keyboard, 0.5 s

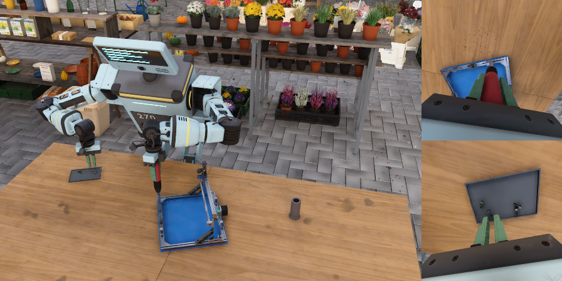R -599 1155 1651, 0 100 0, -98 0 -20, 12. L -241 1010 1364, 0 100 -5, 28 5 96, 31. Base. Camera 1190, -1 53 85, 100 2 0

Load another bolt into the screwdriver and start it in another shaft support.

L> f1 w1 x31
